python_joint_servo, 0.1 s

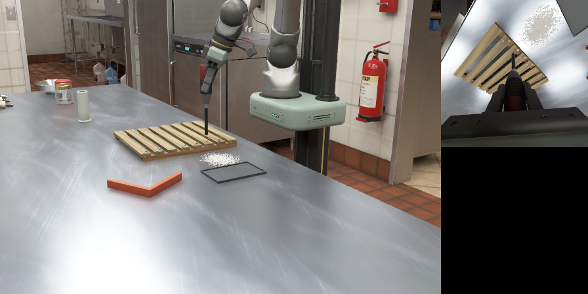R joints -68 28 -38 100 -4 51 74, 496 267 194, 27 -23 -93, 62 79 -1, 35. Torso joints 447. Base. Camera 1147 1540 455, -46 -84 -30, -88 48 0
arm.servo_j([-1.180, 0.491, -0.663, 1.744, -0.069, 0.897, 1.299])
arm.gripper.move(0.035)
torso.move(0.447)
base.move(0.000, 0.000, 0.000)

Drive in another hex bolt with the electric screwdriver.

arm.servo_j([-1.197, 0.467, -0.671, 1.781, -0.080, 0.873, 1.313])
arm.gripper.move(0.025)
